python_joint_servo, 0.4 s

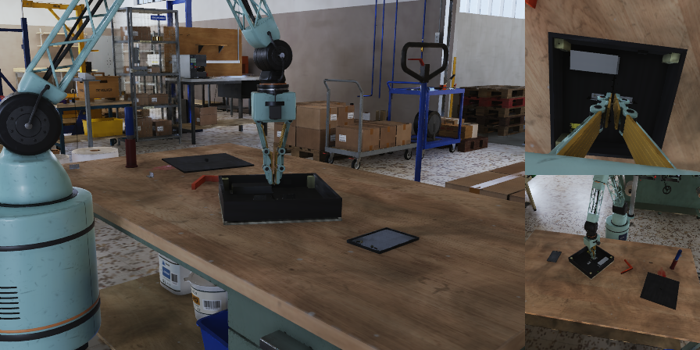R joints 56 30 121 -2 29 -68, 382 -530 87, -2 -2 -100, 26 -97 1, 6. Torso joints 5. Base. Camera -1076 -732 419, 96 15 -22, 16 -99 0
arm.servo_j([0.975, 0.524, 2.104, -0.042, 0.505, -1.194])
arm.gripper.move(0.006)
torso.move(0.005)
base.move(0.000, 0.000, 0.000)

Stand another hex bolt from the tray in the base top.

arm.servo_j([0.981, 0.562, 2.108, -0.005, 0.472, -1.232])
arm.gripper.move(0.005)
